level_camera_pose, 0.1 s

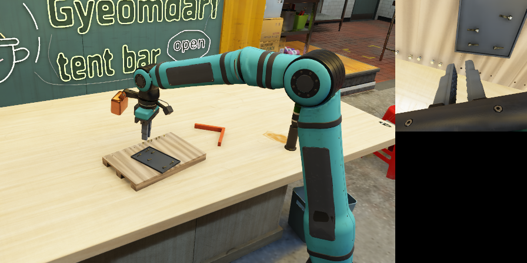R -143 641 1149, -6 100 4, -28 3 -96, 14. Base. Camera 725, 3 47 88, 100 -7 0
R464660537494600504472503404014 B500500500

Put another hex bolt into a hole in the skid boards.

R466660535482597516441503419014
